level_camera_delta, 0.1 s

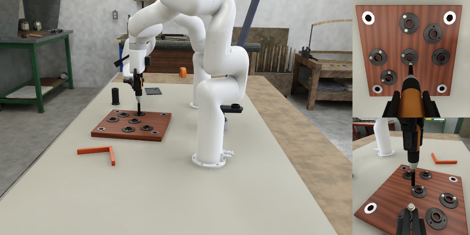R -200 412 1583, 23 42 -88, -97 1 -25, 3. L -163 352 1416, 0 100 1, 13 -1 99, 31. Camera 565, 1 34 94, 100 -2 0

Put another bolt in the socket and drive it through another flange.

R500500500500500500497 L500492501500500500489
